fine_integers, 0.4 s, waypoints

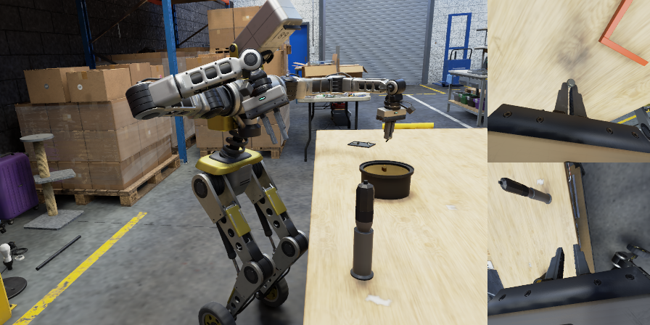R 408 -299 258, 43 0 -90, -78 -50 -37, 19. L 389 475 105, -11 6 -99, -48 -88 0, 5. Base. Camera 970 -1031 467, -66 70 -28, 74 67 -6
40838,-29941,25751,-24870,14284,-5528,1885,38884,47519,10540,-30078,7642,1946,500,0,0,0

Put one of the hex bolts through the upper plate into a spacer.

40873,-29933,25717,-24868,14281,-5524,1885,47010,35341,12103,-30159,10248,-2662,532,0,-3,-3
